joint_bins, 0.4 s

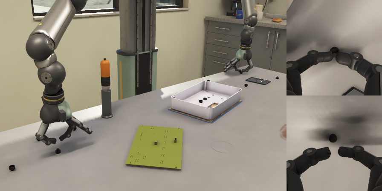R joints 27 56 -28 29 -70 -21 -50, 355 -681 42, -9 2 -100, -4 100 2, 11, tips 0 -15 129, 23 103 129, 0 13 130, -23 103 129. L joints 53 84 -126 92 -22 -7 -44, 175 582 9, -7 4 -100, 76 64 -2, 3, tips 0 11 128, 23 -98 132, 0 -9 130, -23 -98 133. Torso joints 884. Base. Camera 1172 -986 514, -73 58 -35, 62 78 1

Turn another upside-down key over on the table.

129 128 128 127 128 128 128 22 128 128 128 128 128 128 128 128 128 128 128 128 115 137 124 112 171 183 119 0 128 127 128 128 133 131 128 128 128 128 131 131 128 128 128 128
